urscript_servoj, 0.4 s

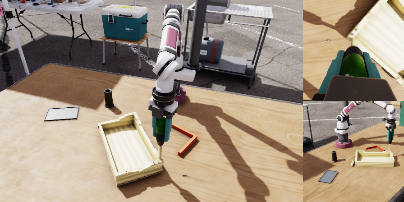R joints -9 43 68 -23 81 1, 494 76 172, 1 0 -100, -25 -97 0, 32. Camera 1044 201 688, -79 -23 -56, -29 96 2
servoj([-0.1559, 0.7509, 1.1950, -0.4070, 1.4072, 0.0139])
rq_move(152)

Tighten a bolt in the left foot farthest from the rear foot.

servoj([-0.1539, 0.7573, 1.1979, -0.3999, 1.4033, 0.0144])
rq_move(255)
